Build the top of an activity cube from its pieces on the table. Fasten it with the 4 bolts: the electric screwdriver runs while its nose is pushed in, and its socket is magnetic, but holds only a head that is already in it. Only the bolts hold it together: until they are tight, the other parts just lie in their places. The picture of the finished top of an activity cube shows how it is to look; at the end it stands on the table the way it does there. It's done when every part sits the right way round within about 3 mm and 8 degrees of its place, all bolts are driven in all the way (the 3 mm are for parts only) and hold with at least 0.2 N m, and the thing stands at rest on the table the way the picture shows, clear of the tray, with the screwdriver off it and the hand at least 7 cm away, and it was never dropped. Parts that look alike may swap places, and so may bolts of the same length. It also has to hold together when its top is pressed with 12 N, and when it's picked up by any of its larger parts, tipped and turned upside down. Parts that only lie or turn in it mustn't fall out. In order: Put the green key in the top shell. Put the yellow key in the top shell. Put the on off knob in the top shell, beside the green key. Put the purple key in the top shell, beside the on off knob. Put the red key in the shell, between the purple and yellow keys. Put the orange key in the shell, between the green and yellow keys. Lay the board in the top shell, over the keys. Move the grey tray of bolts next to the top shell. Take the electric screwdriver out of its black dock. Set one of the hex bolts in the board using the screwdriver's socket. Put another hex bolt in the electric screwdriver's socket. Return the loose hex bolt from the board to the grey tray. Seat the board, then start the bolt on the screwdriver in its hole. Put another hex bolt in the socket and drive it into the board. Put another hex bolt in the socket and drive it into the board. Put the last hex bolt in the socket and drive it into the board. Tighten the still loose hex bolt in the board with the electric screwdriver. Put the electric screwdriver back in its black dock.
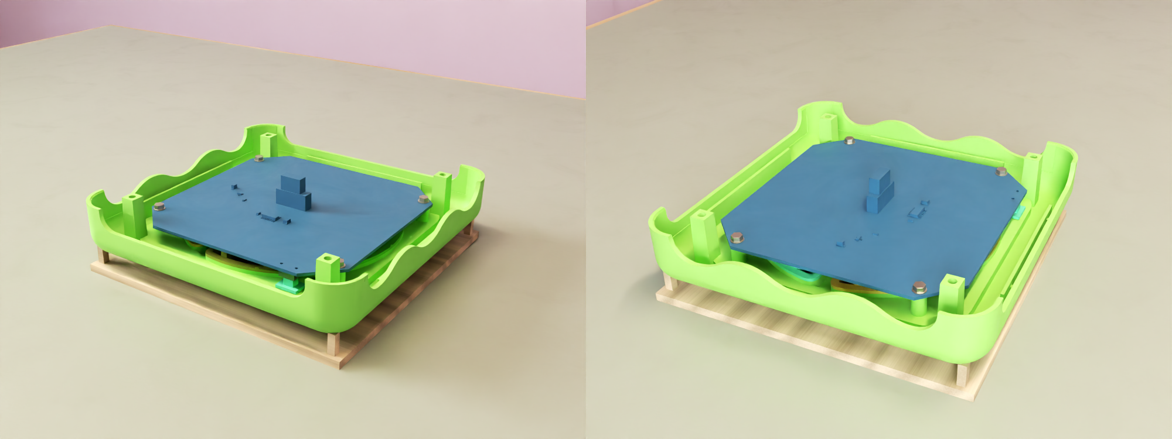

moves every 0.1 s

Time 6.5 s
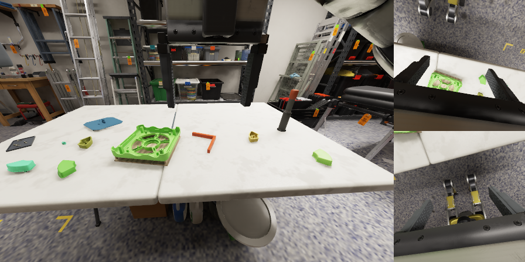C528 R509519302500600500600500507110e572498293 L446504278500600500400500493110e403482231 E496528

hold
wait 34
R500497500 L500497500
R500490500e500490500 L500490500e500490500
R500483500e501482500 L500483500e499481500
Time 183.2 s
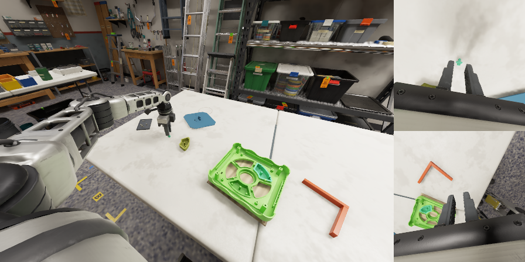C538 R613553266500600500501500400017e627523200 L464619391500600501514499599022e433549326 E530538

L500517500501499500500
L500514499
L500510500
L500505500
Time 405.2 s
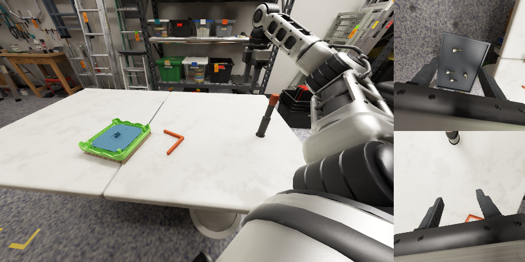C538 R561550389500600500509500400064e583525328 L390549248500600500525500597078e388522181 E461538

R550508505500508500500
R549507504500508500500
R548507504501508500500
R546508504501507499500
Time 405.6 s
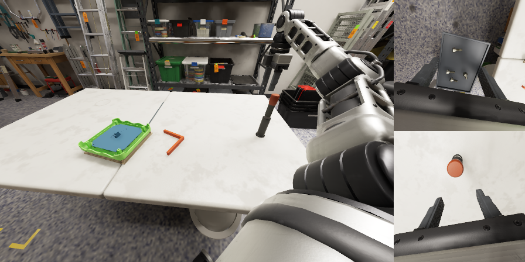C538 R582554391499600500497500400064e589527325 L390549248500600500525500597078e388522181 E461538

R541507504500506499500
R530505503500505500500
R519503502500503500500
R509502501
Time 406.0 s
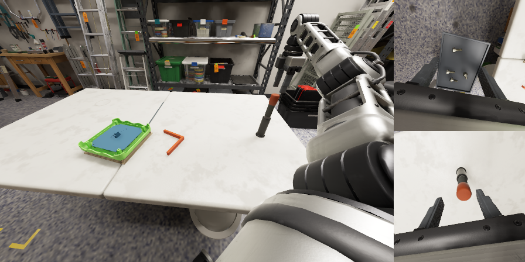C538 R594556392499600499491499400064e589527325 L390549248500600500525500597078e388522181 E461538

hold
hold
hold
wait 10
R500501499
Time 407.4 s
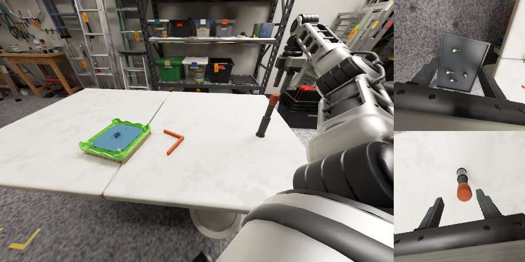C538 R594556392500600500491500400064e588527325 L390549248500600500526500597078e388522181 E461538

R496508497
R492518494
R493528495
R497536497
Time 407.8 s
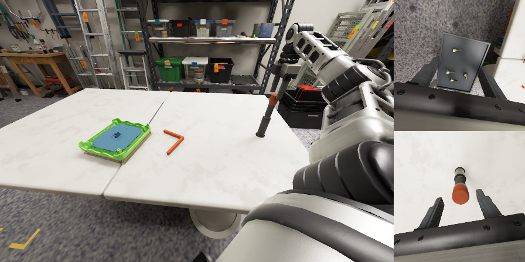C538 R591563390500600500491500400064e593531322 L390549248500600500526500597078e388522181 E461538

R500539499
R500536499
R500528499
R501520499
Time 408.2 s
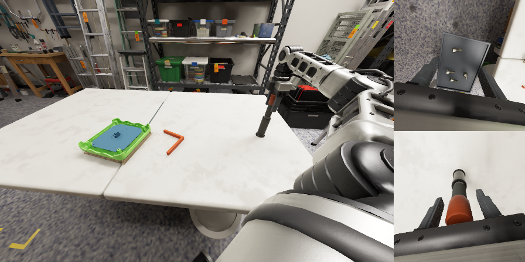C538 R591579389500600499491499400064e597534319 L390549248500600500525500597078e388522181 E461538

R501511500
hold
hold
R500499500500500500460
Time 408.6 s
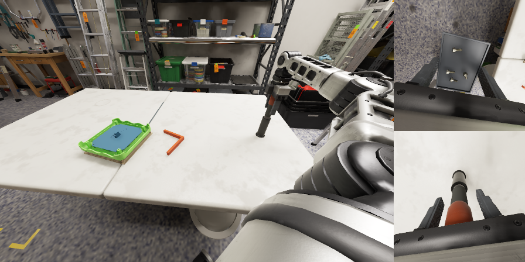C538 R591582389500600500491500400064e597535318 L390549248500600500525500597078e388522181 E461538

R500500500500500500460
R500500500500500500460
R500500500500500500466
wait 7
R500499500
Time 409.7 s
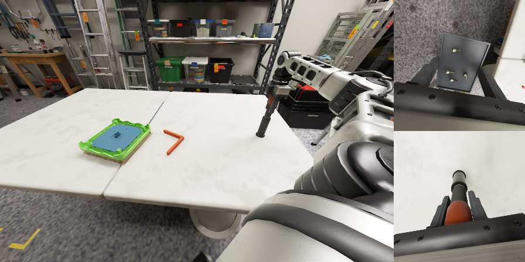C538 R591581390500600500491500400035e597535318 L390549248500600500526500597078e388522181 E461538

R501490500
R501480500
R500469500
R500463500
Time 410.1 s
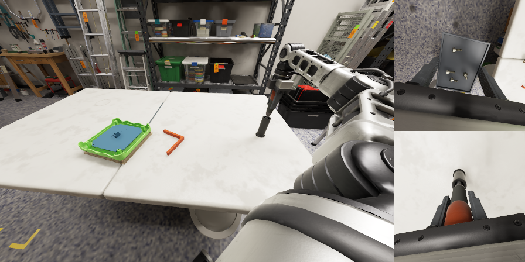C538 R591574390500600500491500400035e596534319 L390549248500600500525500597078e388522181 E461538

R500461500
R500462500
R500465499
R500469499e490486506
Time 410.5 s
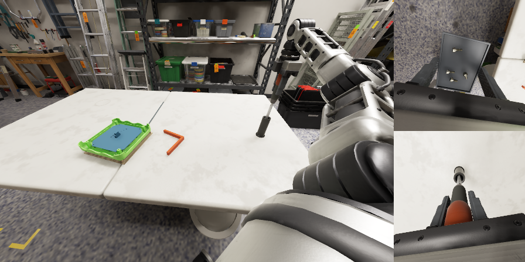C538 R591557389500600500491500400035e591529323 L390549248500600500526500597078e388522181 E461538

R500473500e492481504
R500477500e493480502
R500484500
R501492500
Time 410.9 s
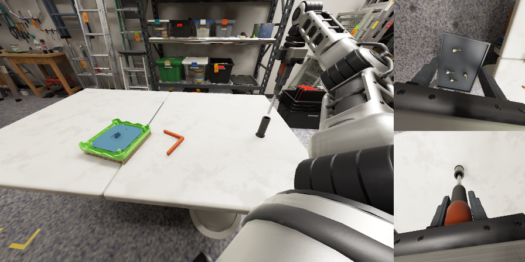C538 R591548390500600500491500400035e588523324 L390549248500600499525501597078e388522181 E461538

hold
hold
hold
hold
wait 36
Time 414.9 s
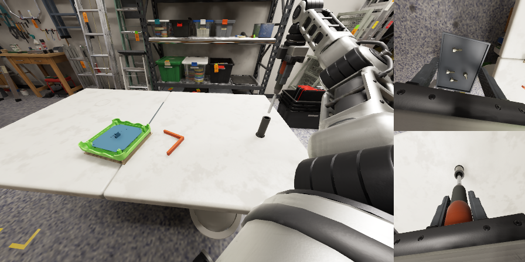C538 R591548390500600500491500400035e588522324 L390549248500600500526500597078e388522181 E461538

R496498499
R485496499500498500500e501497498
R472495498500495500500
R459493497500493500500e497495500
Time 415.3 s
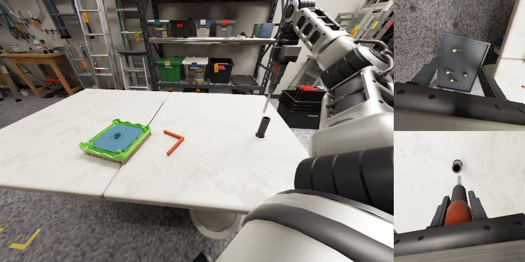C538 R582547389500600500496500400035e588522324 L390550248500600500526500597078e387522181 E461538

R452492496500492500500
R449490496500491500500
R448491496500491501500
R448492495500491501500e484490507
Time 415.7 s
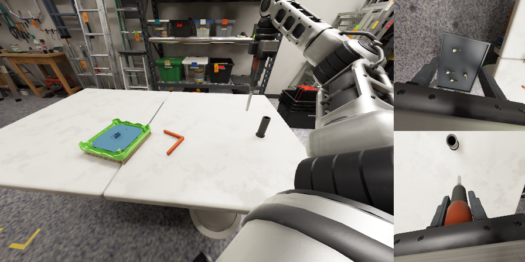C538 R560543387500600500509500400035e584519326 L390549248500600500525500597078e388522181 E461538

R448493493500491501500
R449493487500491500500
R452494480500491500500
R456496472500491500500e496496501
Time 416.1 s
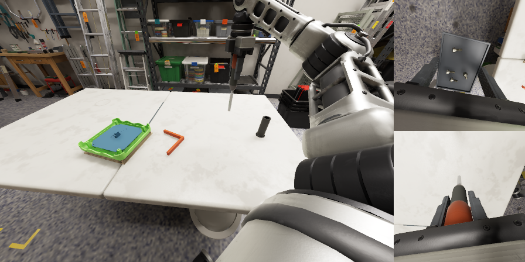C538 R538541380501600500523500403035e578516328 L390549248500600500526500597078e388522181 E461538

R461497466500491501500
R465498461500491501500
R468499458499491501500
R469500457499491500500e499497499
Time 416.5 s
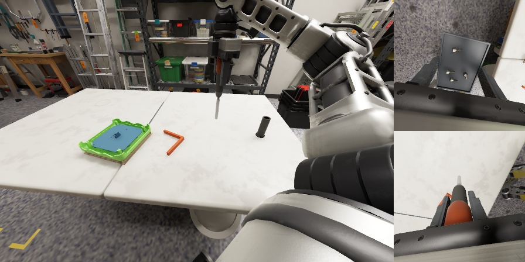C538 R522541363500600500536500407035e578516328 L390549248500600499525500597078e388522181 E461538

R470501458500492500500
R471500458500492501500
R475500462499493501500
R481499471499494500500
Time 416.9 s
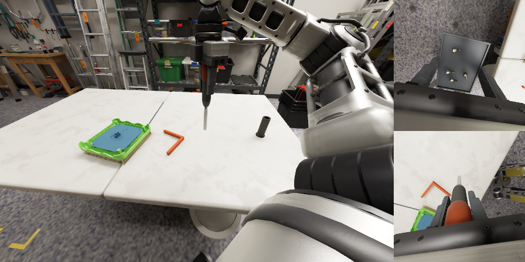C538 R510541346500600500547500412035e575514329 L390549248500600500525500597078e388522181 E461538

R487499481500496500500
R494499491
hold
hold
hold
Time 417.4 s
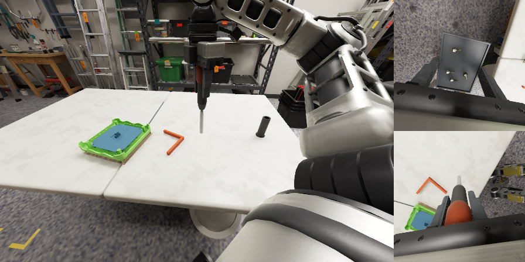C538 R508541342500600500549500413035e573513330 L390549248500600500526500597078e388522181 E461538

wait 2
B500500502
R497499499500499500500 L500497496500499500500 B500500509
R491499499500498500500e493494500 L498497490500498500500 B500500520
R484498499500496500500 L496497484500496500500 B500500532
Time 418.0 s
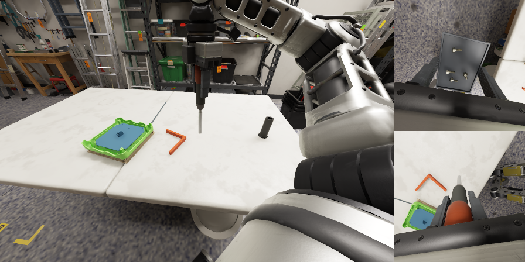C538 R506541342500600500550500413035e572512329 L390549246500600499524501597078e388522179 E461538

R481498498500495500500 L496497480500495500500 B500500543
R480499498500495500500 L497496480500496500500 B500500552
R482499498500496500500 L498497481500496500500 B500500560
R484499497500496500500 L498497483500496500500 B500500566
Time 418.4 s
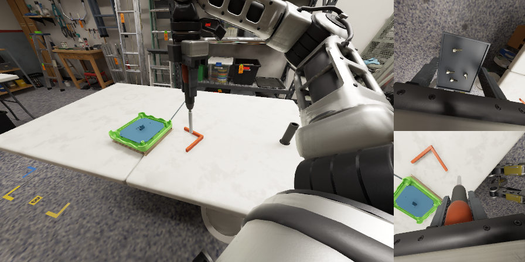C538 R497541342501600500556499417035e565509331 L388549238500600499517501598078e389524172 E461538

R487499497500497500500 L498497485500497500500 B500500571
R489499498501498500500 L499497488500497500500 B500500575
R492499499501498501500 L500497491 B500500577
R495499499500498501500 L500497494500499500500 B500500576
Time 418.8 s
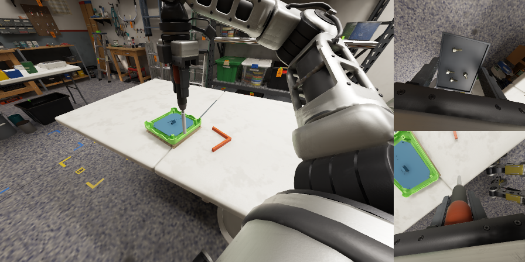C538 R492541341500600500559500420035e560508332 L388549232500600499513501599078e391526168 E461538

B500500574
R502499500 L501496502 B500500571
R505499500500501500500 L501496504500501500500 B500500566
R509498501500502500500 L502497507500502500500 B500500559
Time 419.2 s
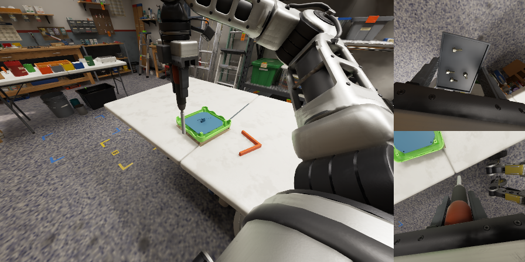C538 R492541341500600500560500420035e560508332 L388548232500600500513500599078e391526168 E461538

R512498502500503500500 L502497511500502500500 B500500551
R514499502500503500500 L503497514500503500500 B500500542
R517500502500504500500 L503497516500504500500 B500500532
R519499501500504500500 L503497518500504501500 B500500521
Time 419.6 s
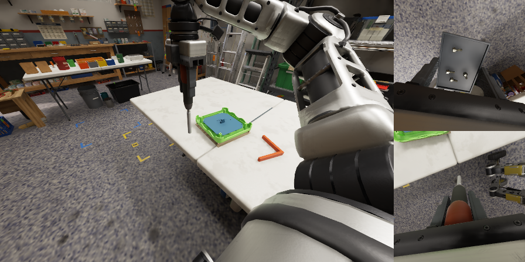C538 R498541342500600500556500417035e565510331 L389549238501600500518500598078e389525173 E461538

R521499501500505500500 L504497520500505501500
R522499501500505500500 L506497521500505500500 B503500497
R523499501500505500500 L506497522500505500500e498492518 B511500485
R523499501500505500500e520504494 L506497523500505500500 B520499473
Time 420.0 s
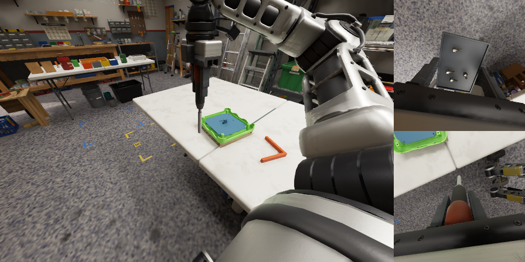C538 R507541342500600500549500413035e573512330 L390548247500600500525500597078e387522182 E461538

R523500502500506500500 L505497524500505500500 B528499461
R523500500499506500500 L506497522500506500500 B535499450
R521500499499505500500 L506497519500505500500 B542498442
R517499499500504500500 L505497518500504500500 B547497435
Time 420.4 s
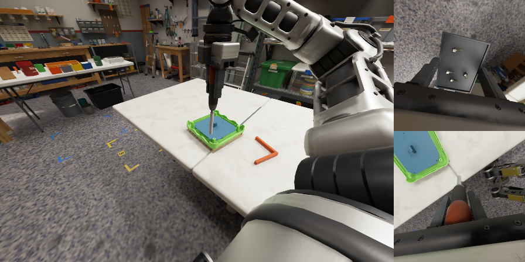C538 R517542342500600500542500409035e581516327 L393549257500600499533501594078e387520190 E461538

R515499499500503500500 L505497515500504500500 B550497429
R513499498500503500500 L504497512500503500500 B552496425
R510499498 L503497508501502500500 B554496425
R506499500500501500500 L502497505 B553496426
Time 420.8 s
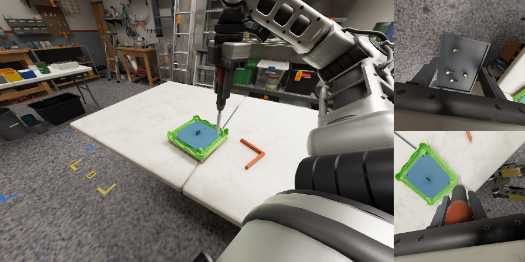C538 R522542341500600500538500407035e585519325 L394549262500600500537500593078e387520195 E461538

R501499500 L501497501 B551497428
R499498499 L501496496 B547497433
R495499500500499500500 L500497493500499501500 B542497440
R491499501500498500500 L498497490500497501500 B536498448
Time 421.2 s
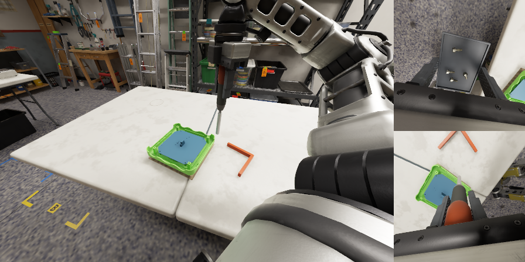C538 R522542342500600499538500408035e585518325 L394549261500600500537500593078e387520194 E461538

R488498501500497500500 L497496487500496500500 B530499458
R484498500501496500500 L496496483500496500500 B522500470
R482498500501495500500 L495497480500496500500 B513500482
R481498500500495500500 L495496478500495500500 B504500491
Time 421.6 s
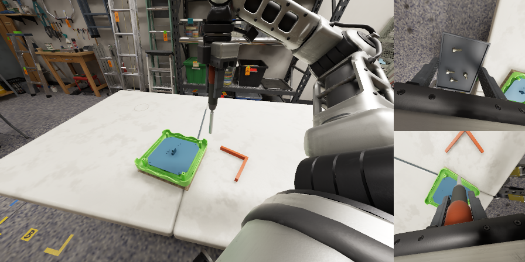C538 R515542342501600500543500410035e579515327 L392550255500600499531501595078e387521188 E461538

R485498499500496500500 L497496482500496500500 B500500487
R496499499 L500496494 B499500476
R509500501500501501500 L504497509500502500500 B500500468
R511500501500502501500 L505497511 B501500475
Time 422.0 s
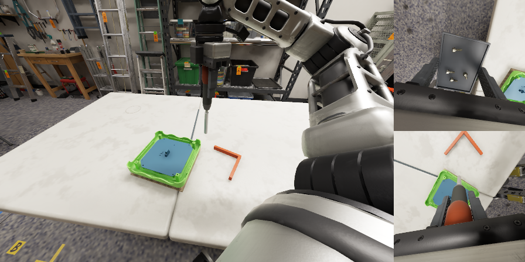C538 R512542343500600500546500411035e577515328 L392549252500600499529501596078e387522186 E461538

R500499499500500500500 L501497499500500500500
R486498498500497499500 L495497486501497500500
R483498499500496500500 L494497482501496500500
R490499500 L498497489
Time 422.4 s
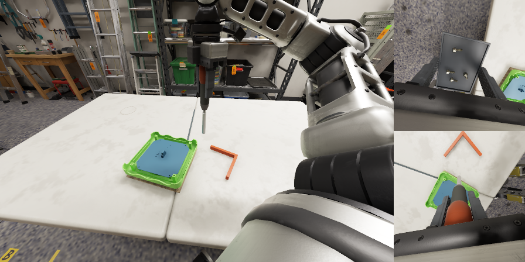C538 R509542342501600500548499413035e575514330 L391549249500600500526500596078e388522182 E461538

hold
R500499500
L500497499
hold
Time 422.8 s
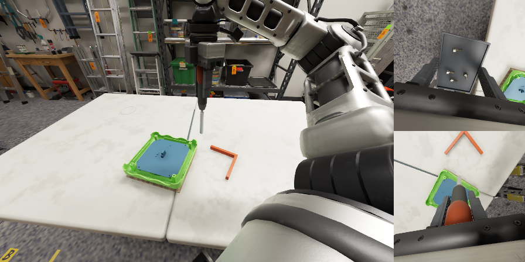C538 R508542342500600499549500413035e574513330 L390549248500600500526500597078e387523181 E461538

hold
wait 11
E503500
E521500
E552500
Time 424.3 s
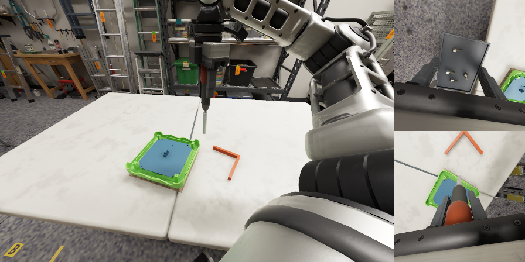C538 R513542342500600499544500410035e578513326 L391549253500600500530500595078e385523187 E464538

E583500
E602500
E601500
E579500
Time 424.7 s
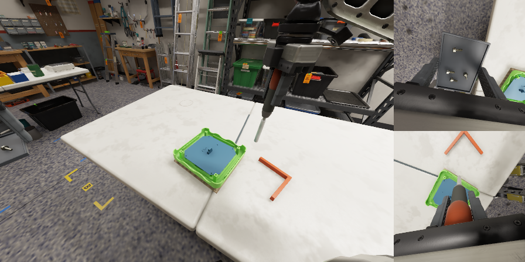C538 R559542329500600500505500400035e612513288 L411549296500600500566500575078e379523238 E488538

E547500
hold
hold
hold
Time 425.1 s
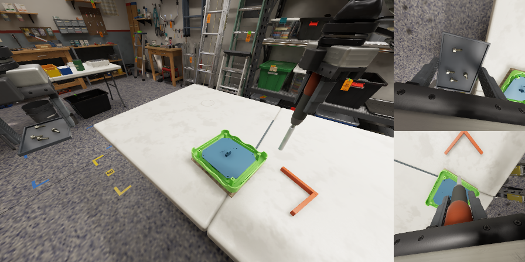C538 R570542322500600500493500400035e618513275 L420549306500600500574500567078e381523252 E494538

hold
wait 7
L503500502
L509507508
L516514515500501500500
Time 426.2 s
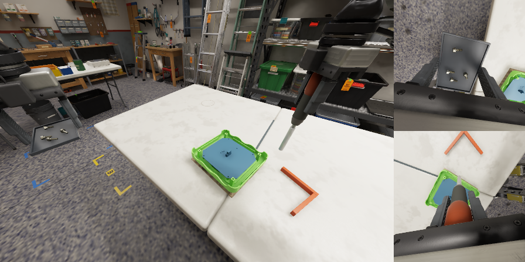C538 R570542322500600500493500400035e618513275 L423552309500600500574500567078e382523254 E494538

L522520520
L526523522500502500500
L526524523
L525524524500501500500
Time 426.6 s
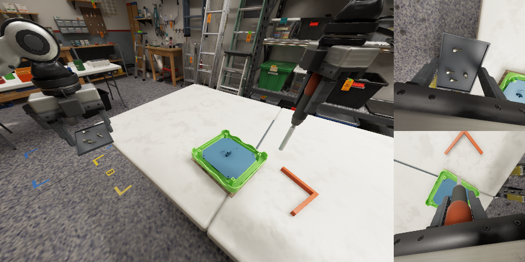C538 R570542322500600500493500400035e618513275 L433564319500600499576501565078e387525264 E494538

L525525523
L525525522501502500500e517506522
L525524522
L526524523500502499500
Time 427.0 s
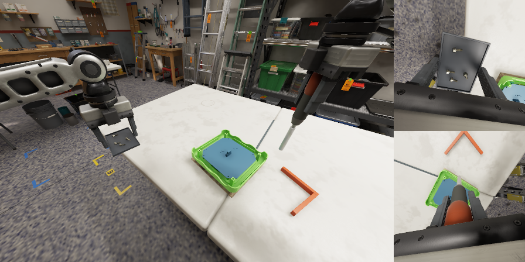C538 R570542322500600500493500400035e618513275 L444576329500600500577501563078e395529275 E494538

L526524523
L525524523501501500500
L525524523501501500500
L526524523501502500500e528509520
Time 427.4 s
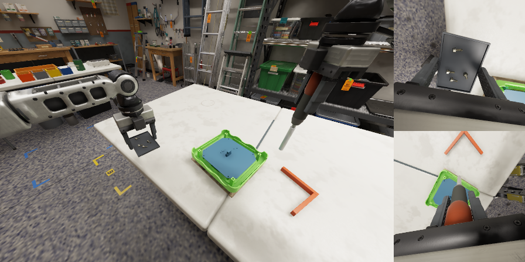C538 R570542322500600500493500400035e618513275 L455589340500600499579500562078e406534284 E494538

L525524523
L522526521500501500500
L518531517500501500500
L513534512501502500500
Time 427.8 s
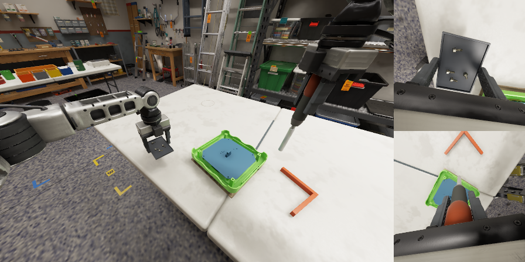C538 R570542322500600500493500400035e618514275 L465604348500600499580500560078e418541291 E494538

L506535506
L501532502e507515501
L500524501
L500515500
